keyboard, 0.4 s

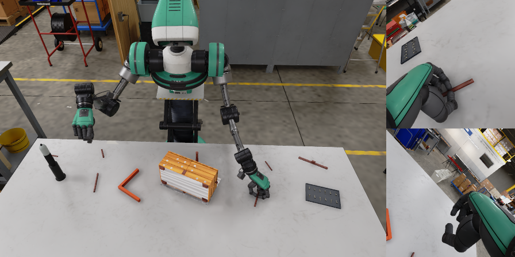R -424 761 728, -2 93 -38, 22 -36 -91, 9, tips 17 30 107, 18 64 108, 6 43 75, -10 40 66, -21 39 59. L 287 1059 649, -9 98 -20, -92 0 39, 0, tips 18 -38 105, 19 -57 107, 7 -45 63, -10 -41 57, -22 -41 51. Base. Camera 1053, -1 69 73, 100 1 0

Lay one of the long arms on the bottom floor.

L> d1 r5 w1 ring 0 -2 -1 little 0 -1 -1
